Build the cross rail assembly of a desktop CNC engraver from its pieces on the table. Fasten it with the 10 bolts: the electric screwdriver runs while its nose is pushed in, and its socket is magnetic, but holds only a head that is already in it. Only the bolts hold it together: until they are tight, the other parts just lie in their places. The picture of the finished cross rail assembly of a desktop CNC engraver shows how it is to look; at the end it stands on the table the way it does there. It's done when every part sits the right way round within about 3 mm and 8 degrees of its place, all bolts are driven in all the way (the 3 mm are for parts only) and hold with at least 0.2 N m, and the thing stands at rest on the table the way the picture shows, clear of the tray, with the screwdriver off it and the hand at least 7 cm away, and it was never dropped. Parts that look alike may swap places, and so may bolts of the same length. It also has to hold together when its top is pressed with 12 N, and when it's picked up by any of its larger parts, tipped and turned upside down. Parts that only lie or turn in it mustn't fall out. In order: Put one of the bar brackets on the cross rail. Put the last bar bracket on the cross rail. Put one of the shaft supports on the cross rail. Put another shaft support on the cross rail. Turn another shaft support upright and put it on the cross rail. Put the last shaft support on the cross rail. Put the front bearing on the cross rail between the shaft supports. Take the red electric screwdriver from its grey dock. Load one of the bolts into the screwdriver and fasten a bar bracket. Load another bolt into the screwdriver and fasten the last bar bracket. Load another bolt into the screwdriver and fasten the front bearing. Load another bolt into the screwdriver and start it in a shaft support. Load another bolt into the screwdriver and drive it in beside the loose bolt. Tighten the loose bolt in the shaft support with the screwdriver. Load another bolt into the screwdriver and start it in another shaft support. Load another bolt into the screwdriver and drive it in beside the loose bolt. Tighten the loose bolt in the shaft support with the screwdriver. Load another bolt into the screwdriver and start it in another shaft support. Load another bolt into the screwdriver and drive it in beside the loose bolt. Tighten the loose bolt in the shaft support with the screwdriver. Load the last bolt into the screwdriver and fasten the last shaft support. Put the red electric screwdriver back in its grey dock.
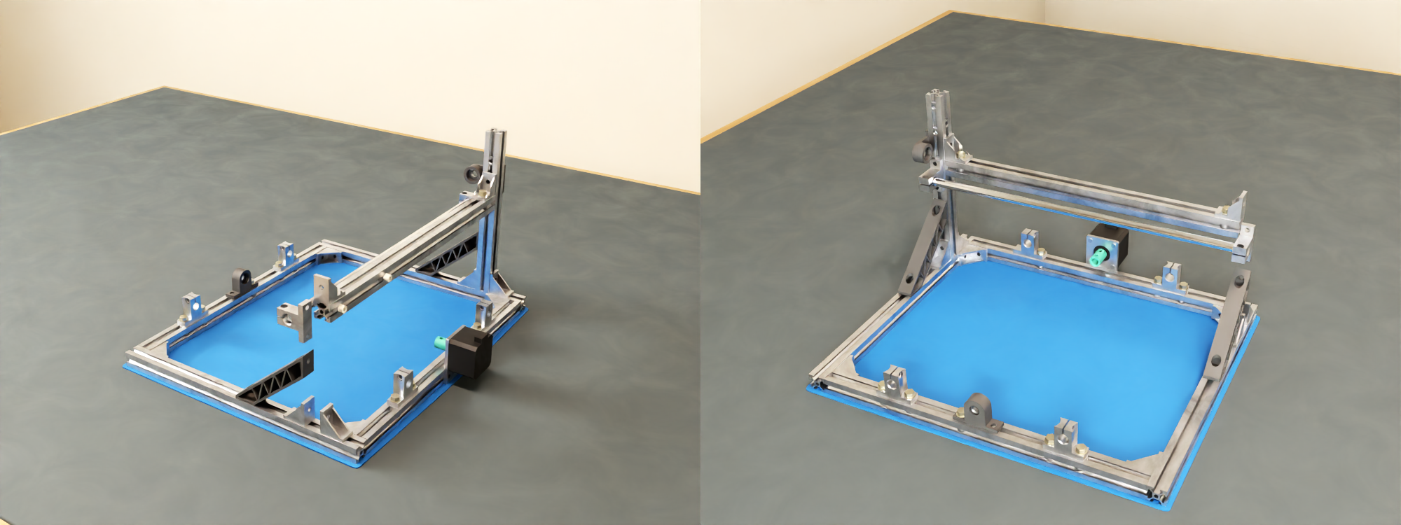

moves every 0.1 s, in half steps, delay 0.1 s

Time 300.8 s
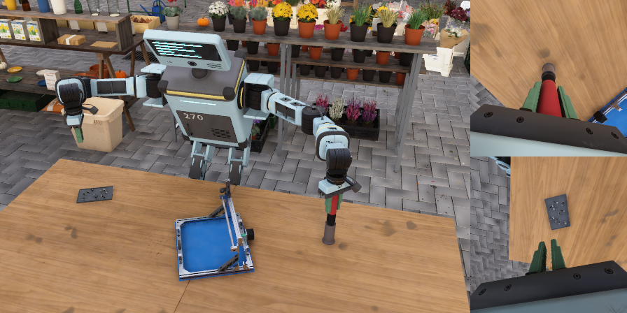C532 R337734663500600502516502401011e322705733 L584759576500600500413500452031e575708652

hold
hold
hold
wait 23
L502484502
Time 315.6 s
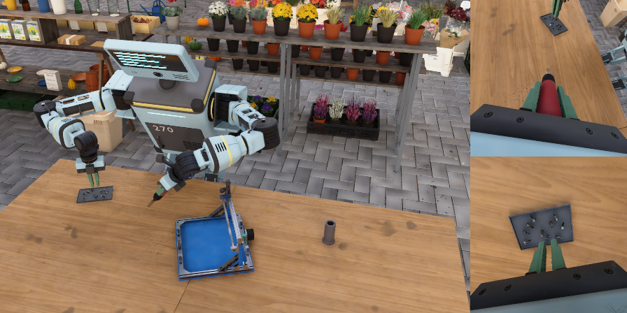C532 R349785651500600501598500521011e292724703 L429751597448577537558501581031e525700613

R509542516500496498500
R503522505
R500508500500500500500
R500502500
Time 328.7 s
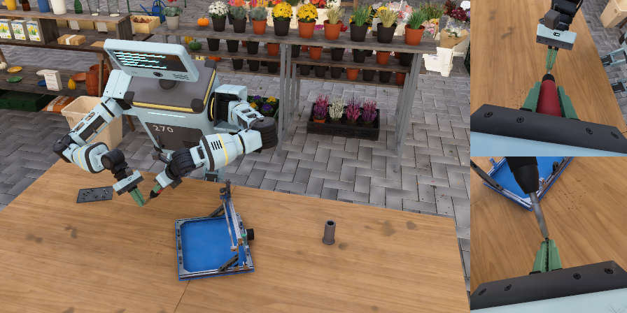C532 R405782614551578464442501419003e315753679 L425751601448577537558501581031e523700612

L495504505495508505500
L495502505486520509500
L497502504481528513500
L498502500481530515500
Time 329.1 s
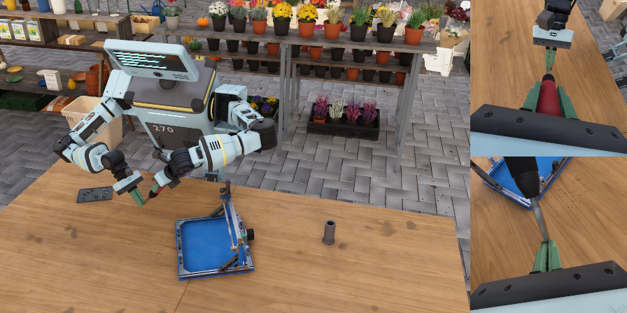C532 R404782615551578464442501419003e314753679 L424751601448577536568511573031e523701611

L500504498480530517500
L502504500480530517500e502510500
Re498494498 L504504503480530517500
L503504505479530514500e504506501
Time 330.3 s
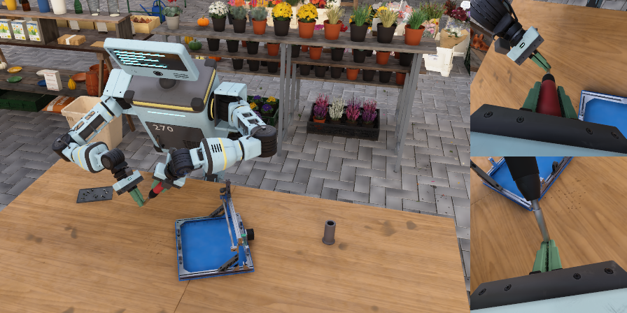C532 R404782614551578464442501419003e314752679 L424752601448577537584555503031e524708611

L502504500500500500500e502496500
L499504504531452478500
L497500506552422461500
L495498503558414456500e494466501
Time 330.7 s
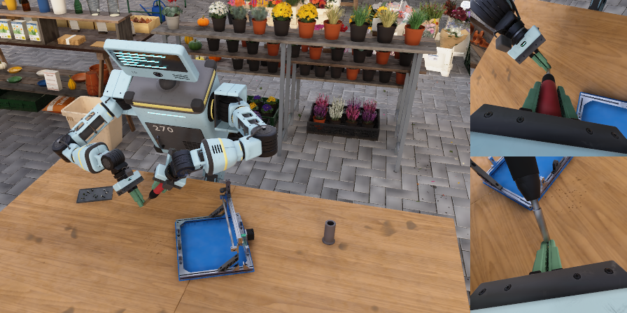C532 R404782615551578465442501419003e314752679 L424752601447577537583536542031e524706611

L496500501558414456500
L496502499557414458500
L498504500545436468500
hold
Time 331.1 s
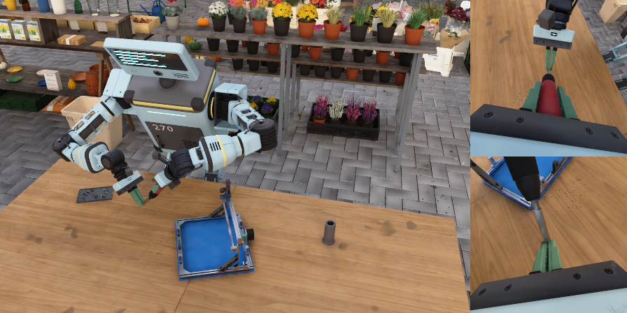C532 R404782615551578464442501419003e314752679 L424752601447577537554497584031e523700612

L498502502505494497500
hold
L500502502500500500500
hold
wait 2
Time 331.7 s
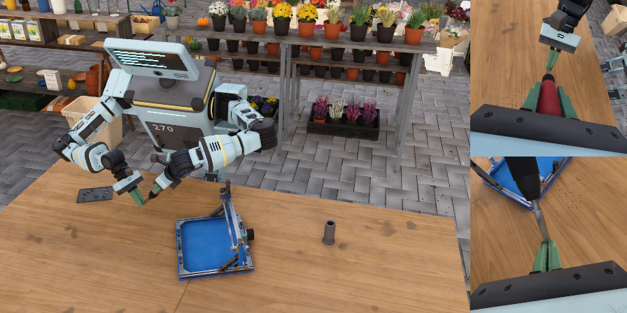C532 R404782615551578464442501419003e314752679 L424752601447577537552494586031e523700612

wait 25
R502498498498500500514
R502498498498500500509
L498500502
hold
R498498502 L502494500e500490502
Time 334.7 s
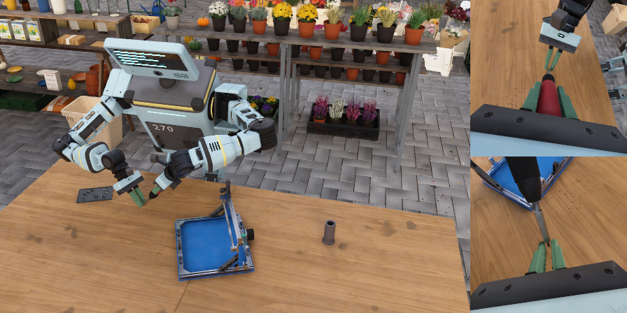C532 R405782614551578464442500419012e314752679 L424752601448577537552494585031e523700612

R491490506e489498504 L520482494500500500500
R477482512502504498500 L541466488496500497500e528482514
R458482526513512498500e469490522 L567456493494500491500
R441474531519522498500 L580438497489502486500e550454534
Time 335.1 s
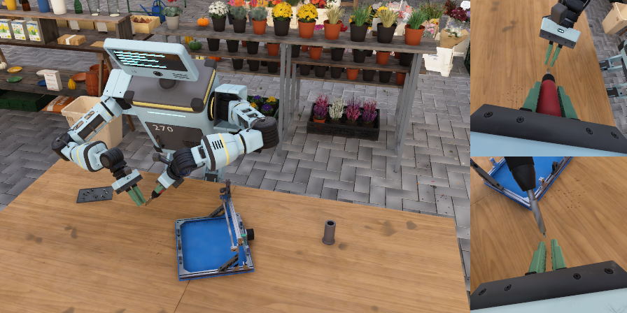C532 R400778617550578464439503421012e311749682 L432745599450580534552496586031e528696615

R434498536531536496500 L593452504488502479500
R431496527536546495500 L591436506484502478500
R435510528538552495500 L594444510483502474500
R440512525537554497500 L595444513481502472500
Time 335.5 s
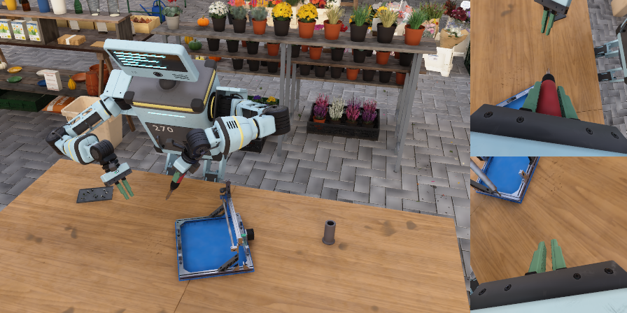C532 R387778623544584469421520443012e304746689 L449736601463589527552496586031e539688623

R444512526537556497500 L595446513481502470500e540488534
R444512524535558499500 L598446509481502470500e537502530
R446512524535558501500 L600452507481502472500
R447508522532560502500 L602458510483502474500
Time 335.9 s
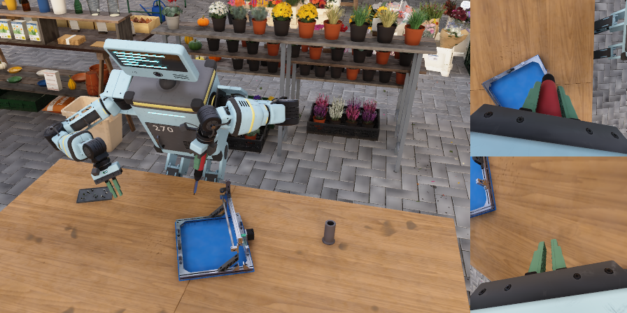C532 R375781628533591476406531487012e301745694 L470725603483598514552496586031e548687631

R445506522530560502500e487484516 L598466509486500479500
R444510524528560503500 L584482506489500484500
R444510524526562505500 L555506501494500491500e525526517
R446510524525562507500 L527520497
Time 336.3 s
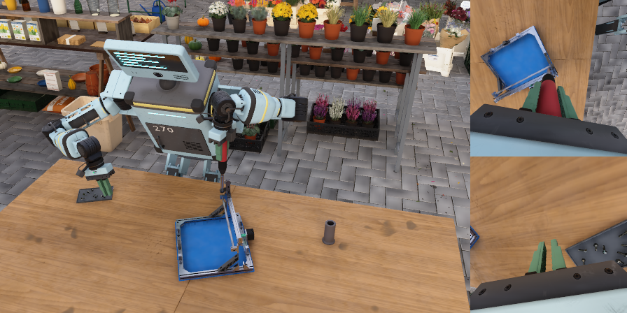C532 R361782634520597485413525542012e298742698 L490721605498600504551498586031e555691638

R444510526523562509500 L511516498
R442510527520564510500 L502504500500502498500
R437510528518562510500 L500498502
R436512526516560511500
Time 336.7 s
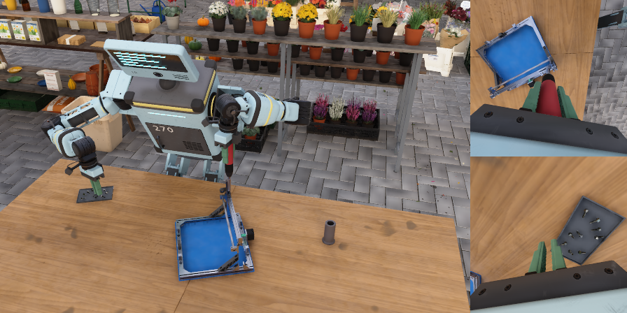C532 R351784639510599493437512576012e296740702 L491723605499600504552497585031e556692638

R436516526514556511500
R442520525512548511500
R457524520507532507500
R475526511503516505500
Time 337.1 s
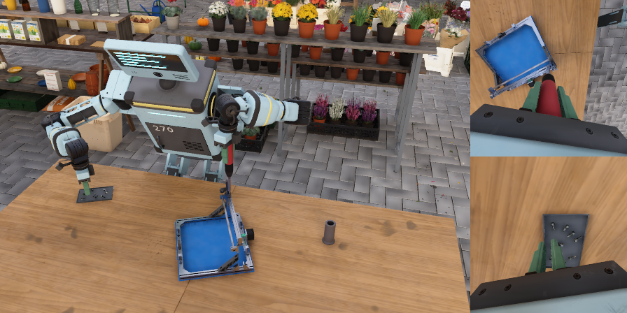C532 R338788644500600501470500595012e294739708 L491723605499600504552497585031e556692638

R489516504
hold
R500500500
hold
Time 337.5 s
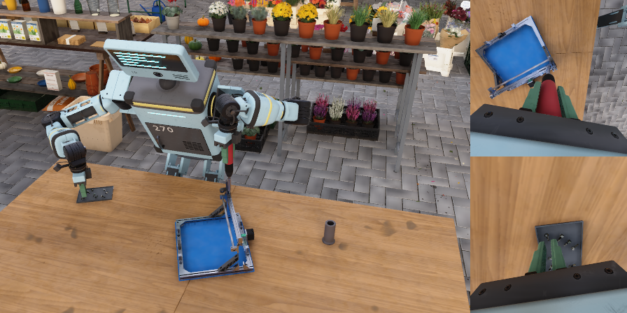C532 R335791645499600501474499596012e294739709 L491723605499600504552497585031e556692638

hold
hold
hold
hold
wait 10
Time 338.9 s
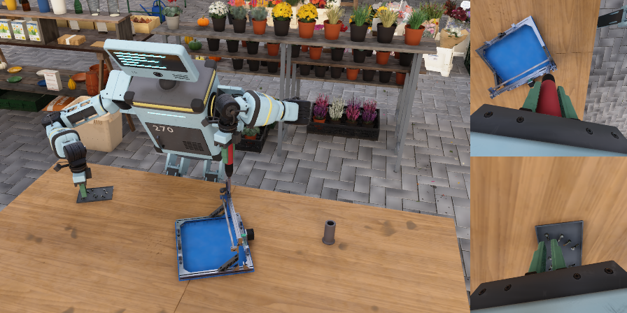C532 R335791645499600501474499596012e294739709 L491723605499600504552497585031e556692638

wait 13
L498500500
L496504499
L496506499
L498504500
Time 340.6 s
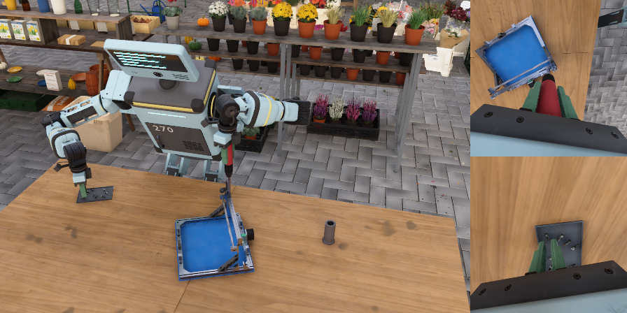C532 R335791645499600501474499596012e294739709 L491724605499600504552497585031e556692638

hold
hold
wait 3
L500500500
L498504500
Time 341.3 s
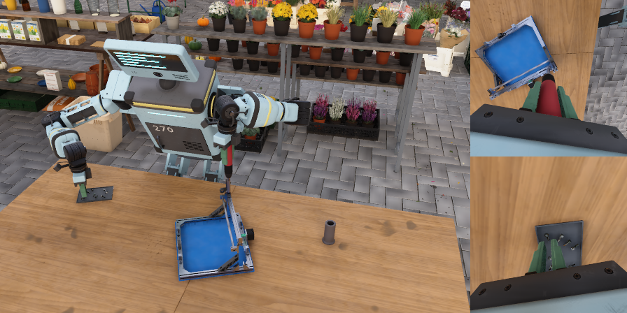C532 R335791645499600501474499596012e294739709 L491725605499600504552497585031e556693638

L498508500
L498508500
L500508500
L500498500
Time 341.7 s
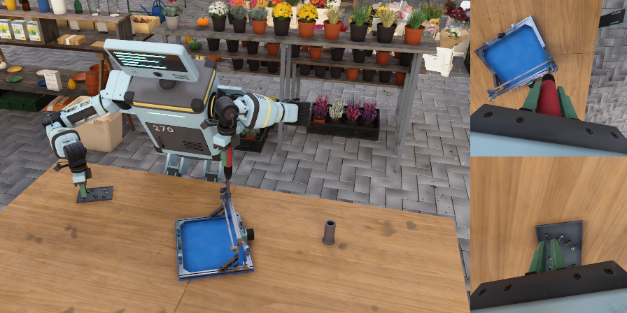C532 R335791645499600501474499596012e294739709 L490726605499600504552497585031e556693637

hold
hold
hold
hold
hold
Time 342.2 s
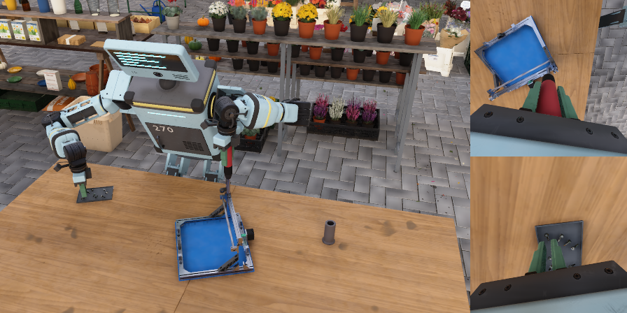C532 R335791645499600501474499596012e294739709 L491726605499600504552497585031e556693637

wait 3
L500500500
L500504502
L500508502
L500498500
hold
hold
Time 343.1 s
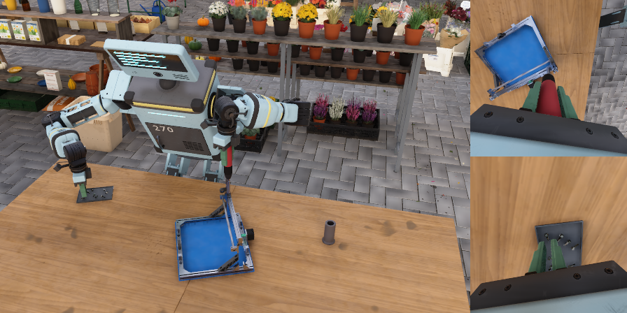C532 R335791645499600501474499596012e294739709 L490725605499600504552497585031e556693637

hold
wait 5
L500496500
L500494500
L500494500
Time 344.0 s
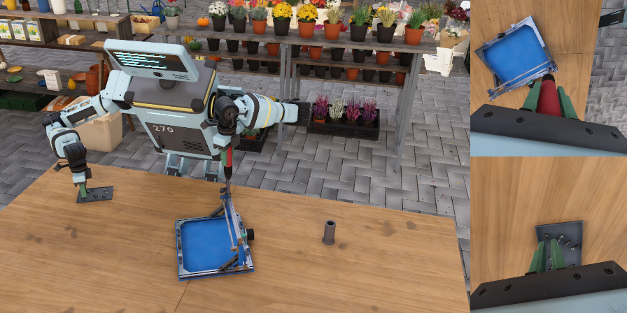C532 R335791645499600501474499596012e294739709 L491725605499600504552497585031e556693637

L502496500
L502500500
L500504498
L500508498
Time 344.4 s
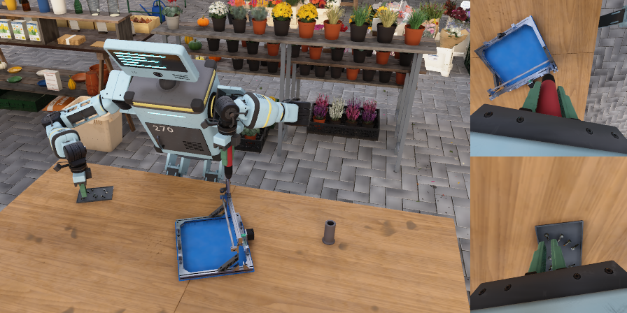C532 R335791645499600501474499596012e294739709 L491726604499600504552497585031e556693637

L500510500
L500510500
L500510502
L500510502
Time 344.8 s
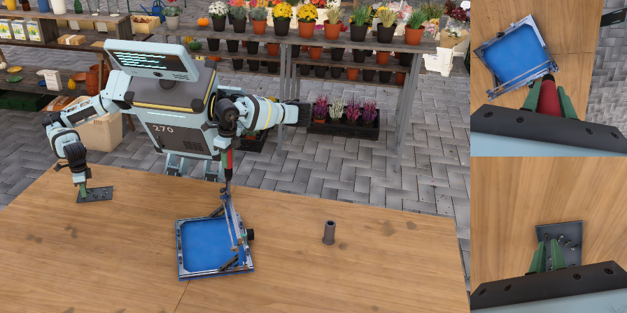C532 R335791645499600501474499596012e294739709 L491728604499600504552497585031e556694638

L500498500
hold
hold
hold
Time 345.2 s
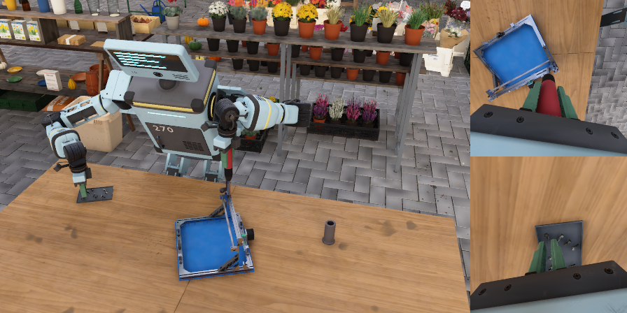C532 R335791645499600501474499596012e294739709 L491727604499600504552497585031e556694637

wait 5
L500498502
L499500504
L497500504
L496498499
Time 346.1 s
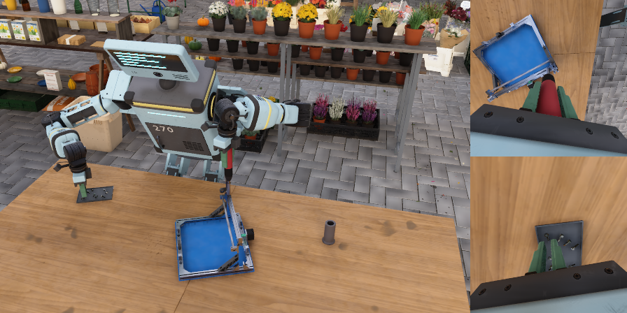C532 R335791645499600501474499596012e294739709 L491728605499600504552497585031e556694638

L497500495
L501500494
L503500496
L504500499
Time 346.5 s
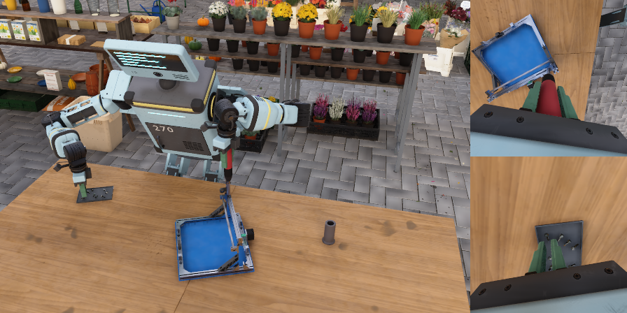C532 R335791645499600501474499596012e294739709 L491728604499600505552496585031e556694637

L504500503
L503500505
L499500504
L497500504
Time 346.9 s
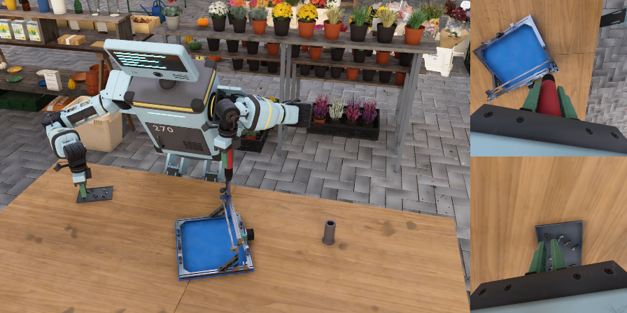C532 R335791645499600501474499596012e294739709 L491728605498600504552498585031e557695638

L496500499
L498500498
L500500498
hold
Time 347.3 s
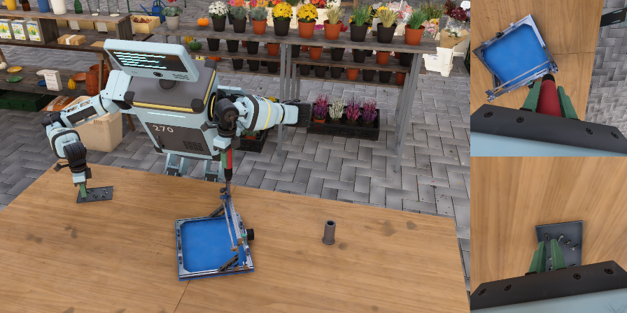C532 R335791645499600501474499596012e294739709 L491728605499600504552497585031e556694637

hold
hold
Le492558476
hold
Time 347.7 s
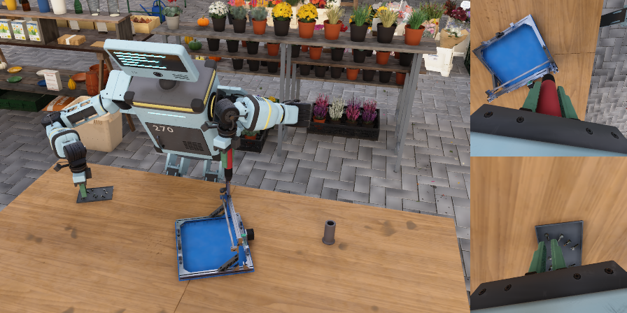C532 R335791645499600501474498596012e294740709 L491728605499600504552497585031e556697636

hold
hold
L500502500
L500506500
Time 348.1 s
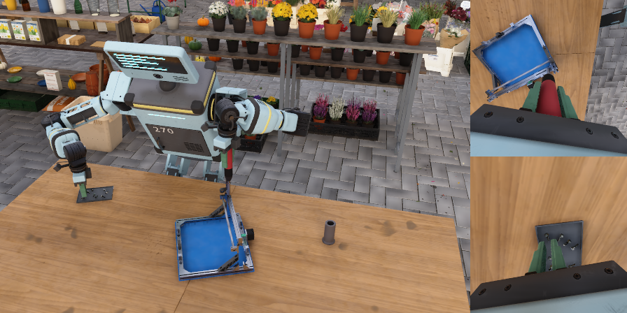C532 R335791645499600501474499596012e294740709 L491728605499600504552497585031e555702634

L500512500
L500516500
L500514500
L500514498
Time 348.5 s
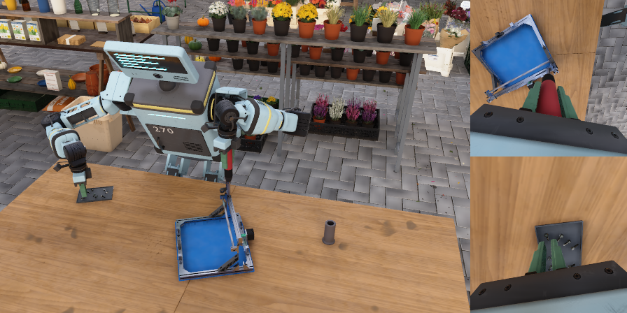C532 R335791645499600501474499596012e294740709 L491729605499600504552497586031e556702634

L500514498500500500500
hold
L500516498
hold
